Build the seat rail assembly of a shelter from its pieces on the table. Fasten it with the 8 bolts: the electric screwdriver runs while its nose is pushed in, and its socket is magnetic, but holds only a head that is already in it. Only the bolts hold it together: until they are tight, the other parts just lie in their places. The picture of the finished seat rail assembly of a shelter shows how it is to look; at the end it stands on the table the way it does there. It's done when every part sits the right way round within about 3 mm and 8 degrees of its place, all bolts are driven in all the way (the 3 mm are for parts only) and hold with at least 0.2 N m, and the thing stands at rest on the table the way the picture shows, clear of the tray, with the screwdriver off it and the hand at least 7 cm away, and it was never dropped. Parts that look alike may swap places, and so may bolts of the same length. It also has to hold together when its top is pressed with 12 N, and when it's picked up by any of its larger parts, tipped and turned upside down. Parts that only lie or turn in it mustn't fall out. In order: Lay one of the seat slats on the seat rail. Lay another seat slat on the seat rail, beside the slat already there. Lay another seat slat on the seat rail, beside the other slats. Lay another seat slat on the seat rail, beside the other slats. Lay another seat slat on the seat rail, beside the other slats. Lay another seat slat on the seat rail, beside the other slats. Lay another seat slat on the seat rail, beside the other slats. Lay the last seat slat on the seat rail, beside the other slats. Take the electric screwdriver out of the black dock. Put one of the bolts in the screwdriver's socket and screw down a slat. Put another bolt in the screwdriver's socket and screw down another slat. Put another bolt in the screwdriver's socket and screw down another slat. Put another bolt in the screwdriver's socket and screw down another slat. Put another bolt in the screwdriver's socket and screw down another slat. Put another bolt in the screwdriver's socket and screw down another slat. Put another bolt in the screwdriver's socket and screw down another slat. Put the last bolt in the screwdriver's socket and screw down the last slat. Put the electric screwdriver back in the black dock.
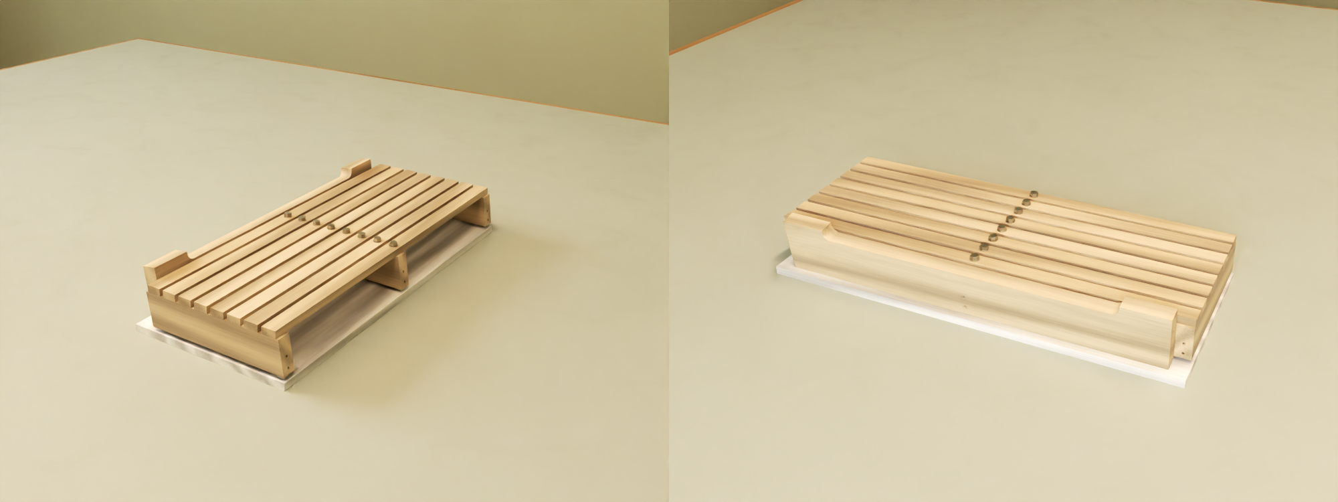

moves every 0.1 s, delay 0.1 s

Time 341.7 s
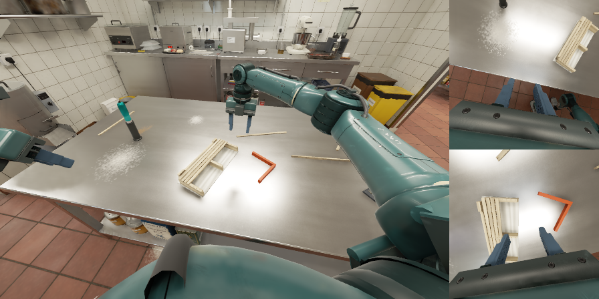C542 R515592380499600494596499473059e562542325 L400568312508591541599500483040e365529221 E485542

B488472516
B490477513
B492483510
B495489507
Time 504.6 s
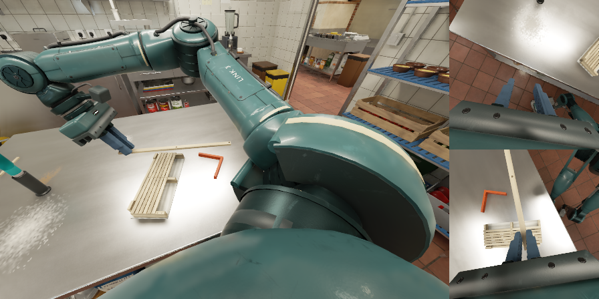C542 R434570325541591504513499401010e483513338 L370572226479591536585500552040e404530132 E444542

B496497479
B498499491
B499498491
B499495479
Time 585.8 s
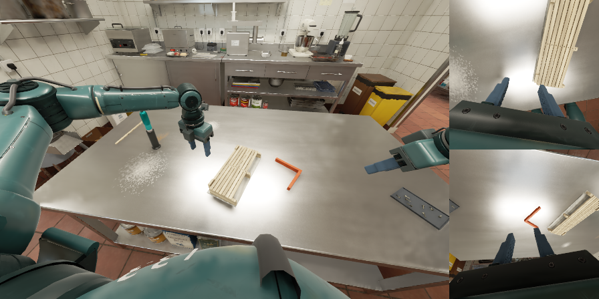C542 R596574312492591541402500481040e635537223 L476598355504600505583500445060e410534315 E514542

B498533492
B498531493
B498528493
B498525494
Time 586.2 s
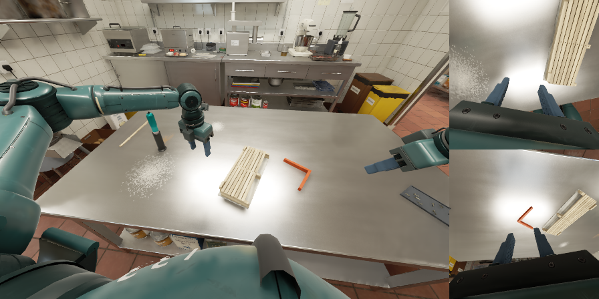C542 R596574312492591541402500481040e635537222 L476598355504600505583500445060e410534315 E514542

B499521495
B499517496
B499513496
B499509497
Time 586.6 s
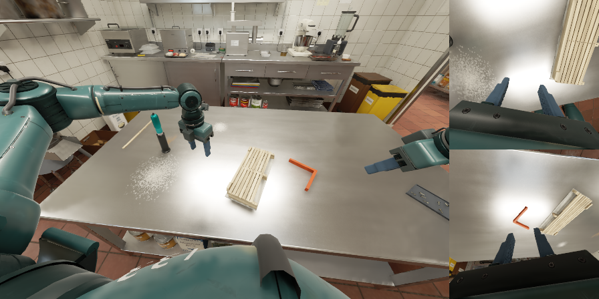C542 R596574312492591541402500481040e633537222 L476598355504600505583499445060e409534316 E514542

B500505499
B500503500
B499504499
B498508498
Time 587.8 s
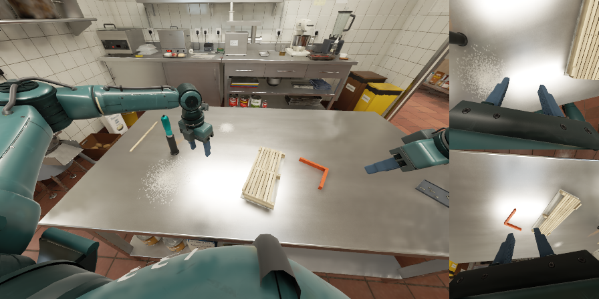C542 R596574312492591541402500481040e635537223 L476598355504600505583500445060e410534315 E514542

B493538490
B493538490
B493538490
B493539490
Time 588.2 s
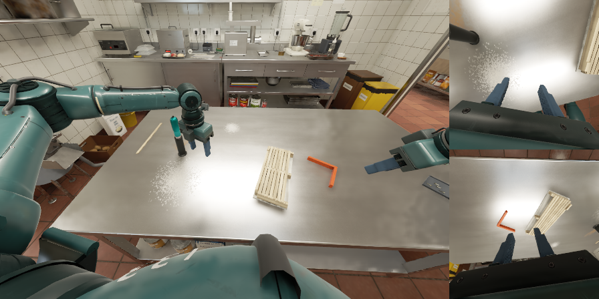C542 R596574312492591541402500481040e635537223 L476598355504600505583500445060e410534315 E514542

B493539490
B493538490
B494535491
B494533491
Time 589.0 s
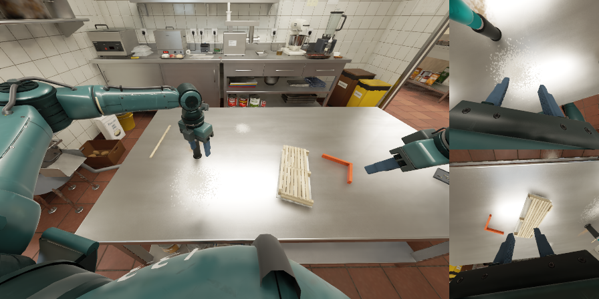C542 R596574312492591541402500481040e635537223 L476598355504600505583499445060e410534315 E514542

B497517495
B498514497
B498510498
hold
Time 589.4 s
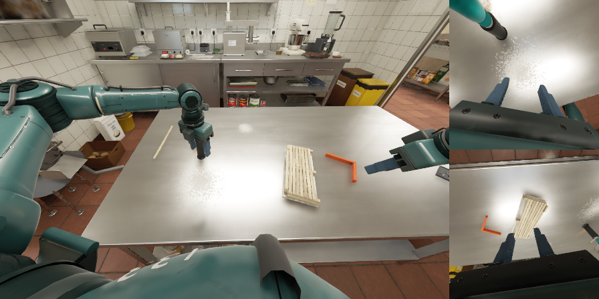C542 R596574312492591541402500481040e634537222 L476598355504600505583499445060e409534316 E514542

hold
hold
hold
hold
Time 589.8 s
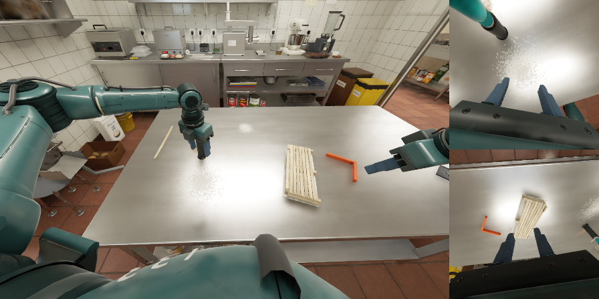C542 R596574312492591541402500481040e633537222 L476598355504600505583500445060e408534316 E514542

hold
hold
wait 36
L500500500500500500470
L498499501500503500500
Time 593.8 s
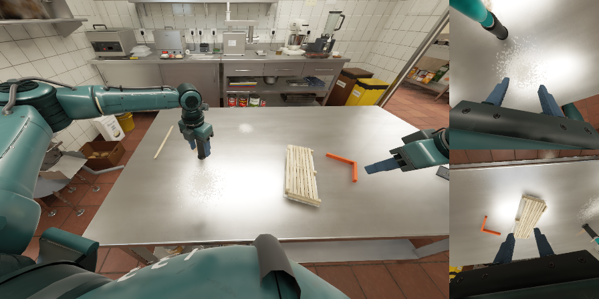C542 R596574312492591541402500481040e633537222 L476598355504600505583500445059e409534316 E514542

L496498504501507501500
L492495508503513501500
L488492512504521502500
L484490515505528503500
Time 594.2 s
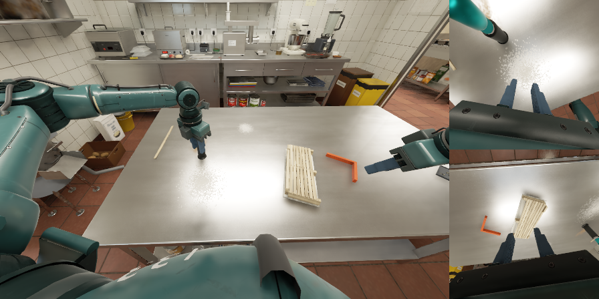C542 R596574312492591541402500481040e633537222 L474597357504600507575502434030e408534315 E514542

L482489518506532504500
L480489520506534504500
L481488520506535505500e492494495
Re500500500 L481488519506535506500
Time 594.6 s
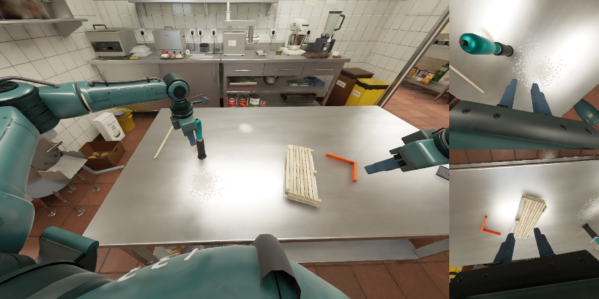C542 R596574312492591541402500481040e633537222 L466592365503599514536512407030e404533313 E514542

L480488518506535507500
L480493519506534507500e493498495
L481497521506534508500
L482507520506534509500
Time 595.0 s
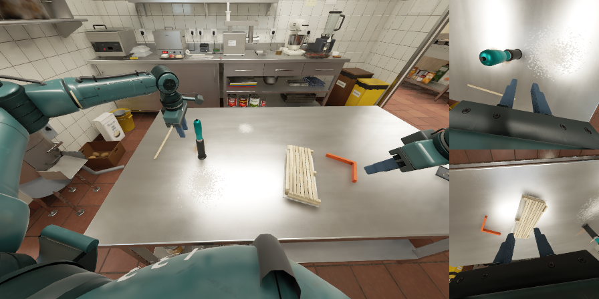C542 R596574312492591541402500481040e633538222 L458589373503598521485521403030e401533311 E514542

L482515519506535509500
L482523520506534509500
L481529521506534510500
L481532520506534511500
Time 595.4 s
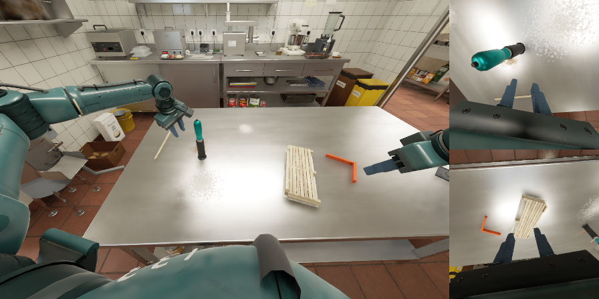C542 R596575312492591541402500481040e633537222 L451596382502596528438523425030e399535310 E514542

L481531520506534511500e500509500
L480531520506533512500
L480531520506533513500
L481531518506531512500
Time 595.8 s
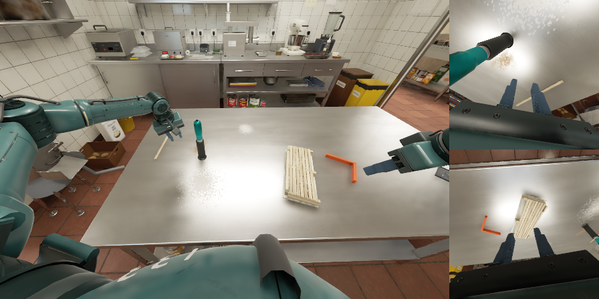C542 R596575312492591541402500481040e633537222 L442610390502594535407514466030e400540310 E514542

L483527515505527511500
L487520511504520508500
L492513508503513506500
L496506504502507503500
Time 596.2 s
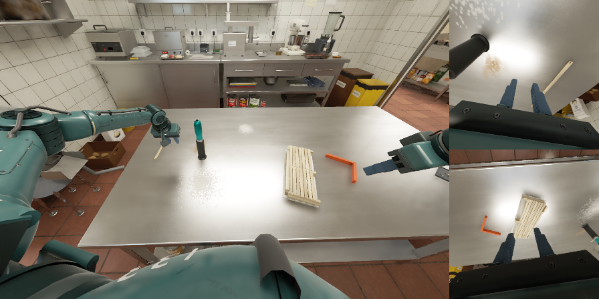C542 R596575312492591541402500481040e633537222 L436620396502591541400502501030e401546311 E514542

L498503501
hold
hold
hold
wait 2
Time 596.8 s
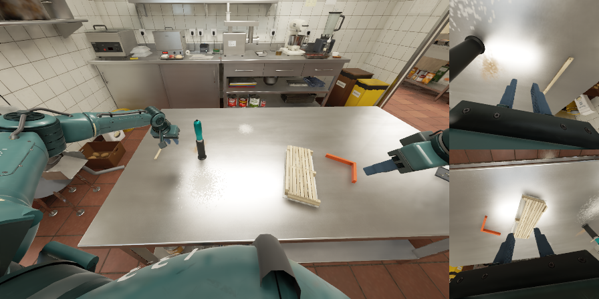C542 R596575312492591541402500481040e633537222 L435622397502591541400500505030e401547311 E514542

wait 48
L498501500500500500496
L495502499
L489506498
L482511498
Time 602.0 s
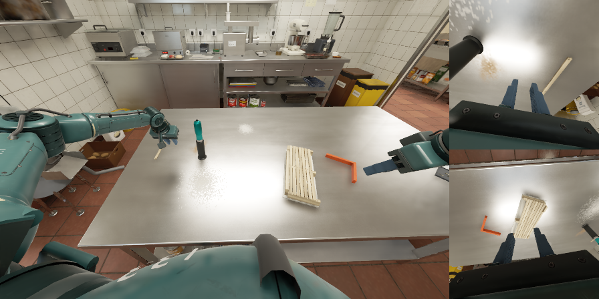C542 R596575312492591541402500481040e633537222 L434622396502591542400500505026e400547311 E514542

L475515498
L470517497
L467517497
L466517496
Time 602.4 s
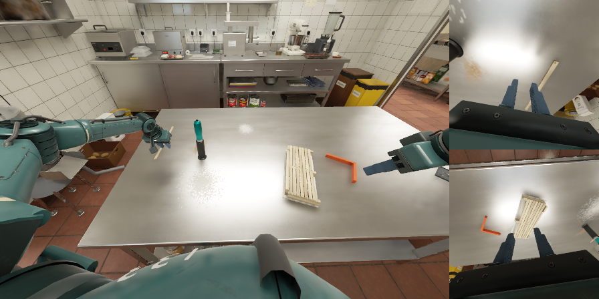C542 R596575312492591541402500481040e633537222 L423629395502591541400500505026e397549308 E514542

L470517497
L475517499
L483516500
L490514500
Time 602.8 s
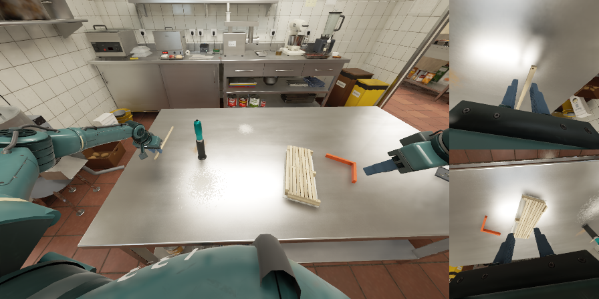C542 R596575312492591541402500481040e633537222 L411636394502591541400500505026e395553305 E514542

L495512500
L498510500
L499508499
L501505500
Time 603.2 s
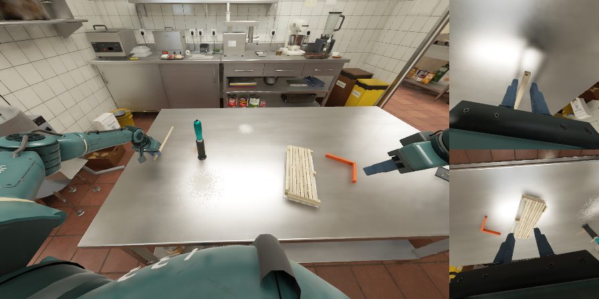C542 R596575312492591541402500481040e633537222 L409641394502591541400500505026e396556306 E514542

hold
L500501500
hold
L499500500499500500474
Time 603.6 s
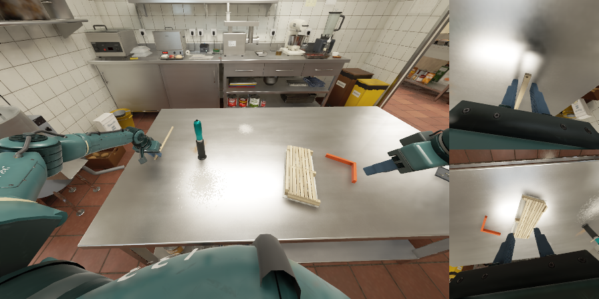C542 R596575312492591541402500481040e633537222 L409642394502591542400500505026e397557306 E514542

L500500500
hold
hold
hold
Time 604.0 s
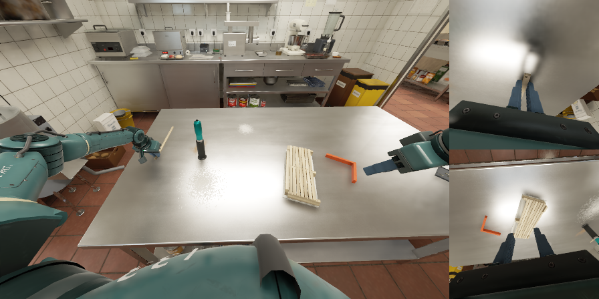C542 R596575312492591541402500481040e633537222 L409642394502591541400500505010e397557306 E514542

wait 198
L500498500
L500494500
L500487499e495489498
L500478499
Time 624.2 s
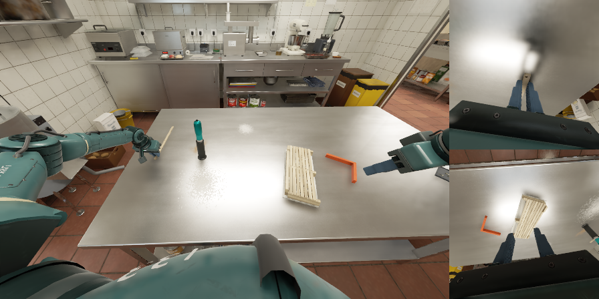C542 R596575312492591541402500481040e633537222 L409641394502591541400500505010e397556306 E514542

L502471499
L504467498500500498500
L509463496499499495500
L516461492498497492500
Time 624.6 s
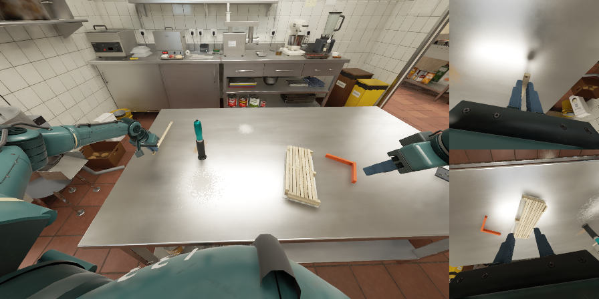C542 R596575312492591541402500481040e633537222 L410630394503591541400501505010e392550304 E514542

L524460489497496490500
L529460486496496488500
L531460485496496487500
L532461485495495486500e493487493
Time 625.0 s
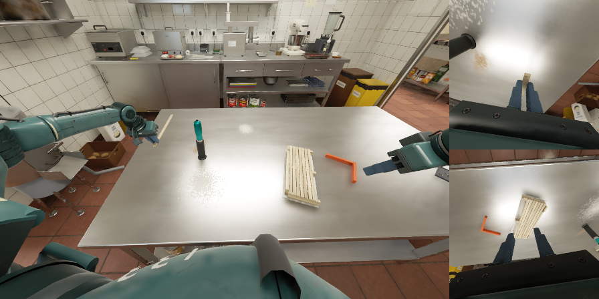C542 R596575312492591541402500481040e633537222 L419613389513592538401515499010e387545299 E514542

L532462485494495486500
L531461486494496486500
L531460486494496486500
L532460486494496487500
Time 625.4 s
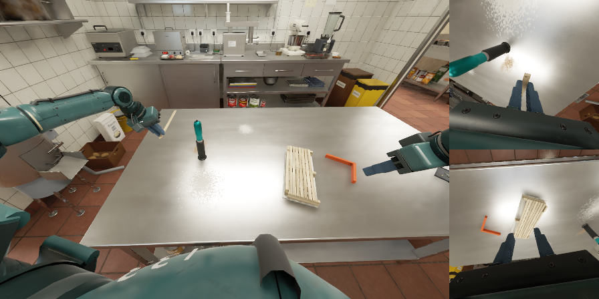C542 R596576312492591541402500481040e633538222 L432596383529590533406534491010e385541297 E514542

L533461485493496487500
L533460486493496487500
R498501502501498501500 L533460486492496487500e503490503
R495503504502495502500 L533460486492496487500
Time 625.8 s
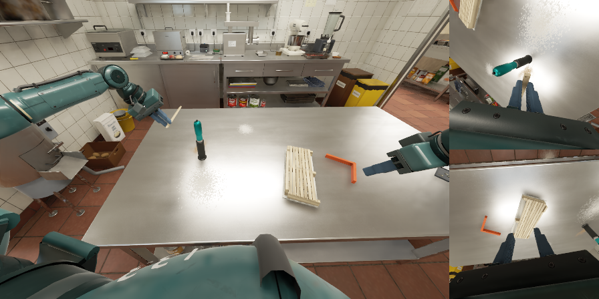C542 R596576312492591541402500481040e633538222 L446579377544586527415550481010e385538297 E514542

R490506509503491503500 L534461485492496488500
R484510516506485505500 L533462483491496488500
R478514522509479507500 L534466482490497487500
R473517525511475509500 L536475481490497486500
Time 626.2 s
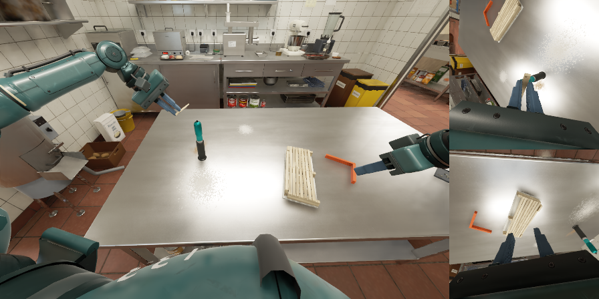C542 R592579316482588544405496468040e633539223 L460563370558579520427561469010e387535299 E514542

R470518526514474509500 L540486480488496485500e503499503
R470518526516474509500 L545498478486496484500
R470518525518475509500 L547504476485497484500
R470517526519476509500 L547506476484497484500
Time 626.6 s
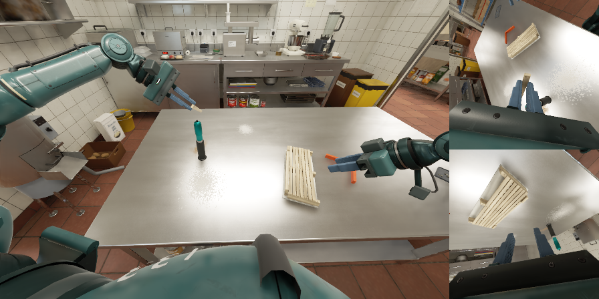C542 R580586327454575547425495434040e632543230 L477556361573568510443568454010e388535300 E514542

R470517526521477509500 L546506476483498484500e507509508
R471517526522478510500 L547506477483499484500
R472517526523480510500 L547506478483499484500
R472517525525482510500 L547506478482500485500e516516514
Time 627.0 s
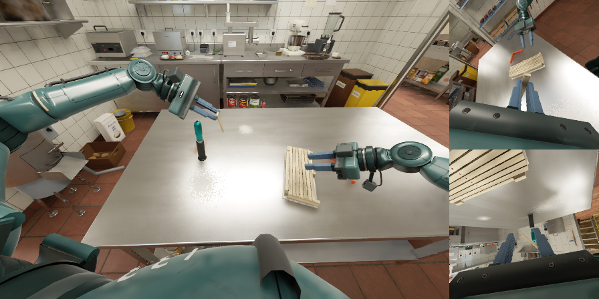C542 R568594338429553546451509413040e629556241 L497559351586550498460565436010e392540304 E514542

R472516524525484509500 L544506479483501487500
R473515523524485509500 L539506480484501489500e518527512
R474511522522488508500 L530504484487501491500
R474511518517492506500e464530523 L519504489491501493500e511522504
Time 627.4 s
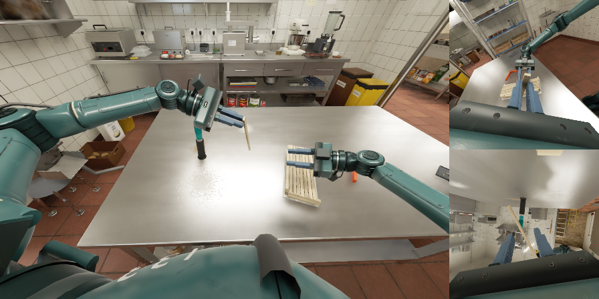C542 R556598348412526540470535411040e617574253 L516559342594531487471553421010e399546310 E514542

R478507513511495504500 L511502494496500496500
R483504508505498502500e481514509
R490502504 L501500499500500500500
hold
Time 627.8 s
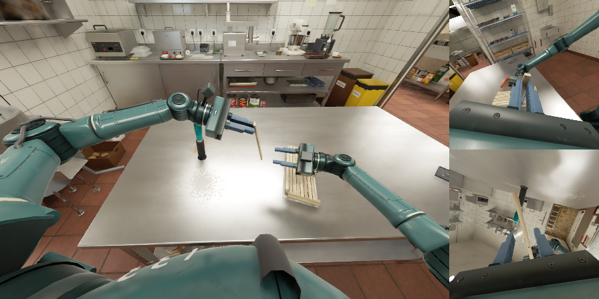C542 R547602354407513535475548416040e605584260 L522561339596523484474548416010e403553311 E514542

hold
hold
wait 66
R500500500500500500484
R498498499
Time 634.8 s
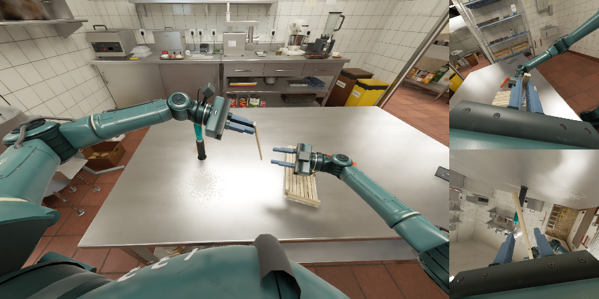C542 R546603354408514536475548416040e604584261 L521561339596524484474548416010e403553311 E514542

R496494498
R493489497
R489482495
R485477493
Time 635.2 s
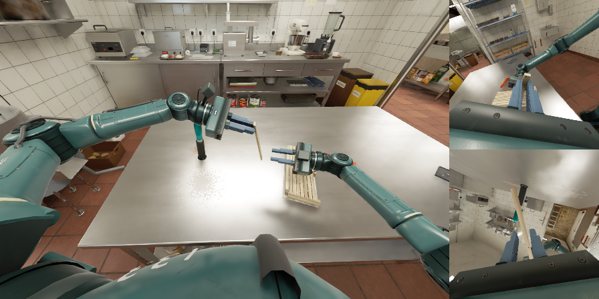C542 R544600354408514536475548416024e605584260 L521561339596524484474548416010e402553311 E514542

R483474492
R482474492
R482475493e507491501
R483480495
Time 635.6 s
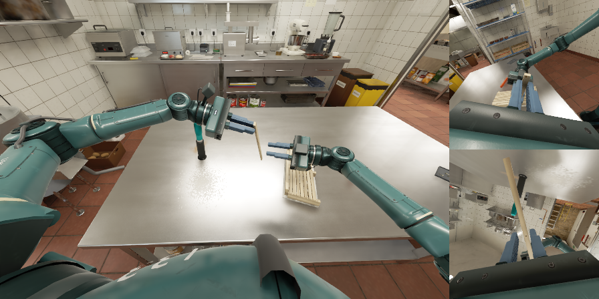C542 R537590350408514536475548416024e608582258 L521561339596524484474548416010e402553311 E514542

R485485497500499501500
R487492499
R490497502
R493500502
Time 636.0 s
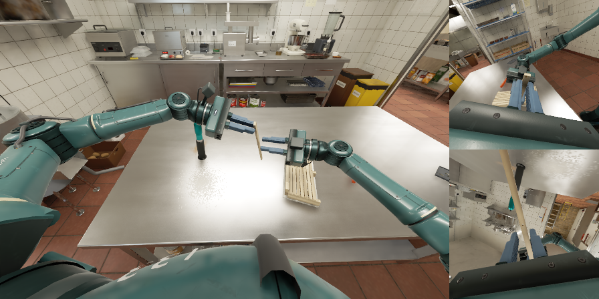C542 R531583349407513535475548416024e609579260 L521561339596524484474548416010e403553311 E514542

R496501502
R498501501
hold
R500500500500500500476
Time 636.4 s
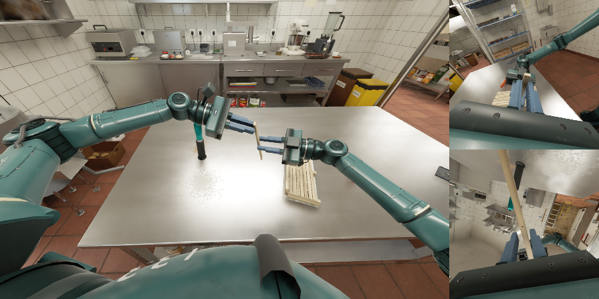C542 R529583350407513535475548416024e608580261 L521561339596524484474548416010e403553311 E514542

hold
hold
hold
hold
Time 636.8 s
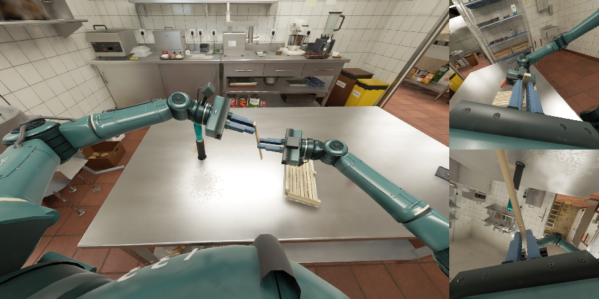C542 R529583350407513535475548416011e608580261 L521561339596524484474548416010e403553311 E514542

hold
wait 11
L500500500500500500520
hold
hold
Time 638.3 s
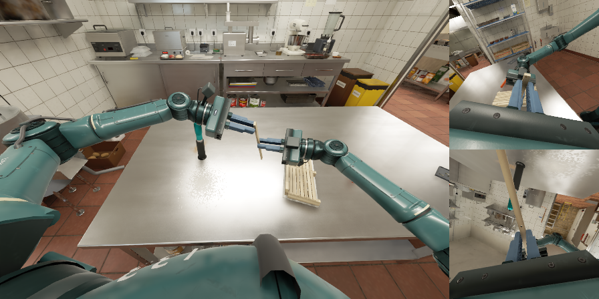C542 R529583350407513535475548416010e608580261 L521561339596524484474548416015e403553311 E514542

hold
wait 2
L499499500
L496499500e498504498
L491498501
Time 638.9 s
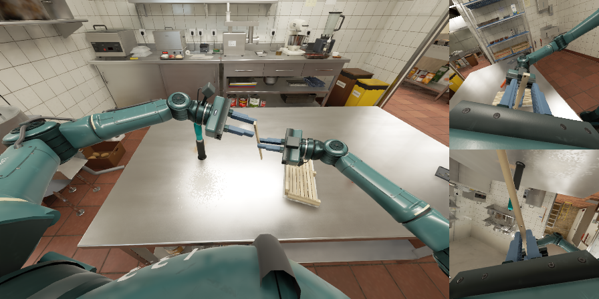C542 R529583350407513535475548416010e608580261 L521561339596524484474548416030e402553311 E514542

L484497502499500500500
L477497503498499502510
L472499504496497505500
R502500500499501500500 L469501506493493509500
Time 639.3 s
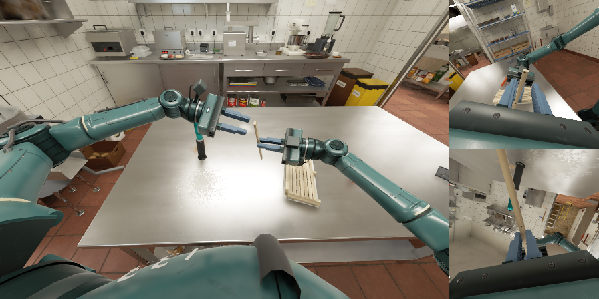C542 R529583350407513535475548416010e608580261 L515560340596524484474547416036e398553308 E514542

R507499499495501499500 L467505506488489514500
R516497498489502499500 L466509505485486518500
R526495496481504498500e520474494 L466511505484483519500
R535494495474507497500 L465512505485481519500
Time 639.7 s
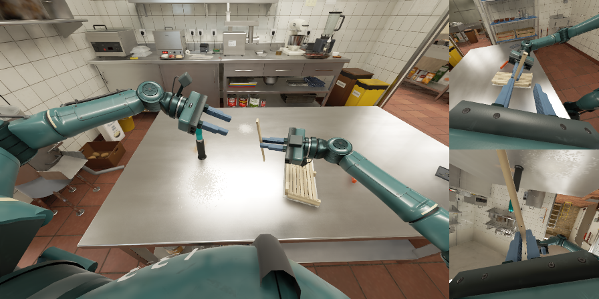C542 R532582349408517536474541413010e610577260 L501562342591540493480529406040e390546302 E514542

R542492494470509497500 L464512505485479519500
R546492493468511497500 L464511505485477518500
R547491493467513497500e519463489 L464510506486476517500
R547491492467514497500 L464510506488475516500
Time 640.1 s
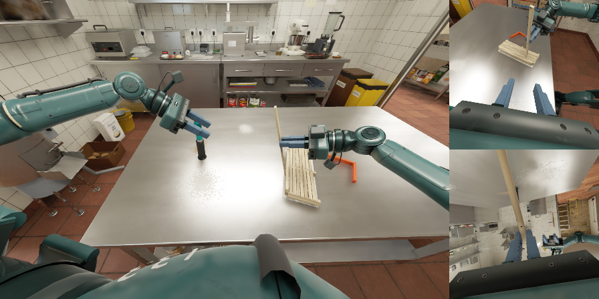C542 R549580347414535536463504407010e620563256 L486567344577564508506505400040e383539295 E514542

R547491492468516497500 L464510505489474515500
R547495492470517496500 L463511504490473515500
R546500492471519496500e507477491 L462510505492472514500
R546509491473520496500 L464509506494472513500
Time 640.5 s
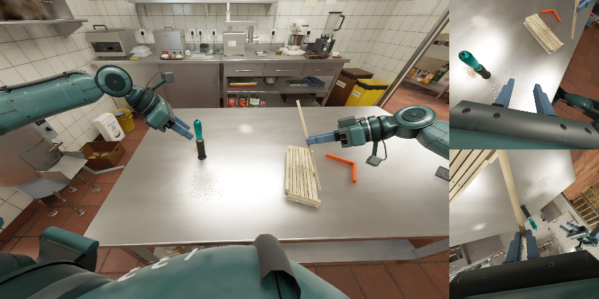C542 R569576344424556534443467425010e626550251 L470571347555581521543495410040e380536290 E514542

R545517491474521496500 L468508504495475511500
R544525492476521496500 L475506503497480508500
R544528493477522496500e502493497 L483504502498486505500
R543530493478523495500 L490502501499492503500e500498499
